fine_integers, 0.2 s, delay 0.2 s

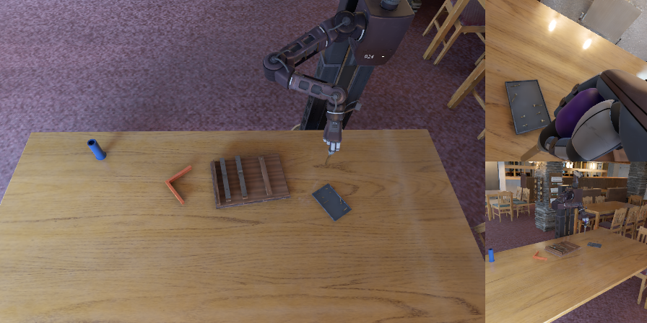R 469 -207 226, 1 19 -98, 96 -27 -5, 22, tips 13 22 104, 20 54 105, 5 58 105, -9 36 47, -18 35 42. Base. Camera 1117 -612 1180, -52 4 -85, 4 100 2
46919,-20742,22553,-23830,-17983,-1856,2165,1323,2164,10423,2017,5427,10488,547,5751,10473,-861,3612,4677,-1819,3489,4248,0,0,0

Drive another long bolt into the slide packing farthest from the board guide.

54672,-21030,22085,-24957,-15374,-1601,668,1420,3667,10012,1954,4852,10304,494,4787,10079,-871,3631,4649,-1772,3450,4304,-13,18,-1
